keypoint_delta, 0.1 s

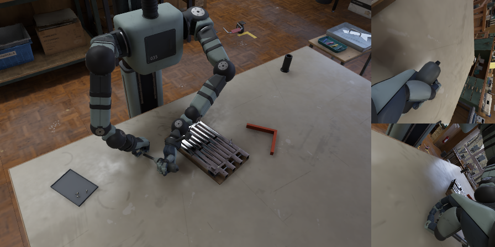R -172 942 750, 5 100 -4, 67 0 74, 0, tips 15 33 90, 16 44 91, 6 38 53, -9 36 47. L -93 872 615, -62 -21 -76, -21 -89 41, 0, tips 31 -55 85, 16 -28 62, 5 -27 61, -7 -24 57. Base. Camera 939, 1 71 70, 100 -1 0

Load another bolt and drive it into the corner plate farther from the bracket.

R500500500497500497503500504t501504498i501496498m500500500r500500500 L493502505500500500500500500t498493496i502492482m501490485r499488488 B500500500
